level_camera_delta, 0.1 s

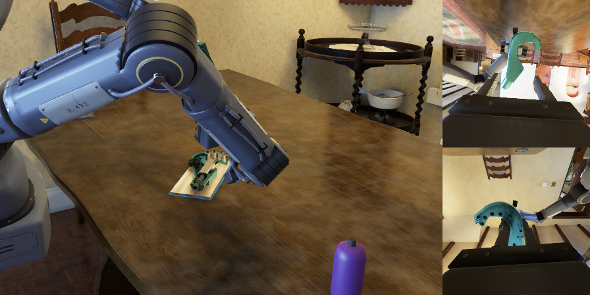R -39 303 994, -52 -21 82, -85 7 -52, 28. L -72 222 1070, 50 34 -80, 84 1 54, 76. Base. Camera 511, 0 37 93, 100 -1 0

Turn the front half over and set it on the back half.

R479488525508498513472 L500500500500500500500
